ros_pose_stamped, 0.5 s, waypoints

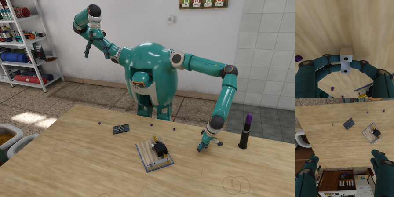R 344 -160 542, 26 0 -96, 0 100 0, 126, tips 0 -75 146, 12 74 147, -12 74 147. L 358 458 18, -10 -29 -95, 95 -32 0, 16, tips 0 19 129, 12 -15 130, -12 -14 130. Base. Camera 1221 555 906, -77 -37 -53, -38 92 -9
right_pose: {position: {x: 0.3439, y: -0.1595, z: 0.5423}, orientation: {x: 0.000, y: 0.991, z: 0.002, w: 0.133}}
right_gripper: {position: 0.1261}
right_thumb: {thumb_x: 0.0000, thumb_y: -0.0749, thumb_z: 0.1456}
right_index: {index_x: 0.0115, index_y: 0.0736, index_z: 0.1467}
right_middle: {middle_x: -0.0115, middle_y: 0.0737, middle_z: 0.1467}
left_pose: {position: {x: 0.3577, y: 0.4577, z: 0.0183}, orientation: {x: 0.804, y: 0.575, z: -0.125, w: 0.089}}
left_gripper: {position: 0.0160}
left_thumb: {thumb_x: 0.0000, thumb_y: 0.0190, thumb_z: 0.1295}
left_index: {index_x: 0.0115, index_y: -0.0146, index_z: 0.1301}
left_middle: {middle_x: -0.0115, middle_y: -0.0137, middle_z: 0.1302}
base: {forward: 0.0000, left: 0.0000, turn_left: 0.000}

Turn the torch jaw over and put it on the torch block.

right_pose: {position: {x: 0.3438, y: -0.1595, z: 0.5421}, orientation: {x: 0.000, y: 0.991, z: 0.002, w: 0.133}}
left_pose: {position: {x: 0.3619, y: 0.4533, z: 0.0280}, orientation: {x: 0.668, y: 0.739, z: -0.061, w: 0.062}}
left_gripper: {position: 0.0013}
left_thumb: {thumb_x: 0.0000, thumb_y: 0.0131, thumb_z: 0.1268}
left_index: {index_x: 0.0115, index_y: -0.0099, index_z: 0.1280}
left_middle: {middle_x: -0.0115, middle_y: -0.0081, middle_z: 0.1281}
base: {forward: 0.0000, left: 0.0001, turn_left: 0.000}
